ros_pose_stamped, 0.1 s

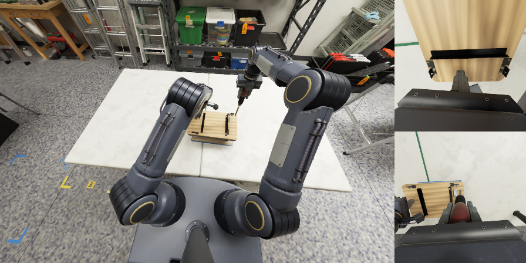R 605 -190 287, 2 0 -100, -1 -100 0, 34. L 567 63 119, 4 20 -98, -98 18 0, 0. Base. Camera 43 6 798, 52 5 -85, 10 -100 0
right_pose: {position: {x: 0.6050, y: -0.1904, z: 0.2869}, orientation: {x: -1.000, y: 0.004, z: -0.008, w: 0.002}}
right_gripper: {position: 0.0340}
left_pose: {position: {x: 0.5675, y: 0.0631, z: 0.1185}, orientation: {x: -0.637, y: 0.764, z: 0.064, w: 0.080}}
left_gripper: {position: 0.0000}
base: {forward: 0.0000, left: 0.0000, turn_left: 0.000}

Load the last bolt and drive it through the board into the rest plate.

right_pose: {position: {x: 0.6048, y: -0.1905, z: 0.2877}, orientation: {x: -1.000, y: 0.004, z: -0.008, w: 0.002}}
right_gripper: {position: 0.0003}
